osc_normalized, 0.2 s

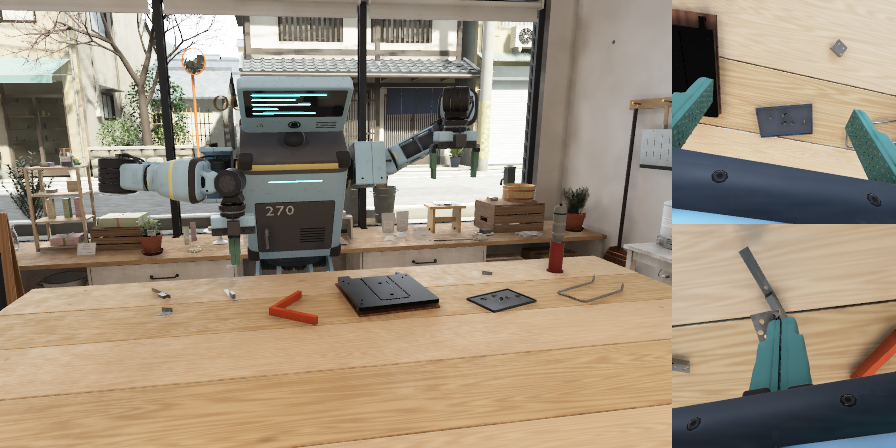R 404 -182 863, -1 0 -100, -10 99 0, 0. L 356 444 1071, 0 1 -100, 0 100 1, 110. Base. Camera 1576 -81 1201, -97 14 -21, 15 99 -1

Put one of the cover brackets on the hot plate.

[0.000, 0.000, 0.000, 0.000, 0.000, 0.000, 1.00, 0.000, 0.000, 0.000, 0.000, 0.000, 0.000, -1.00, 0.000, 0.057, 0.000]
